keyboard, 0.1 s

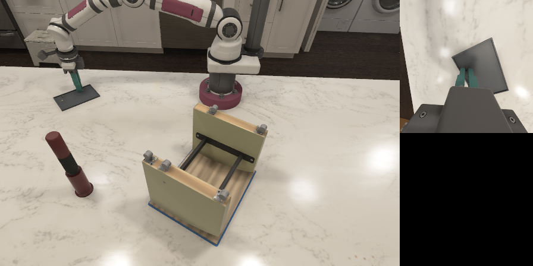R -461 592 803, -8 99 7, 15 9 -99, 6. Camera 610, 3 72 69, 100 -4 0

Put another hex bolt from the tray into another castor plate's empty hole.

> r5 s1 x6
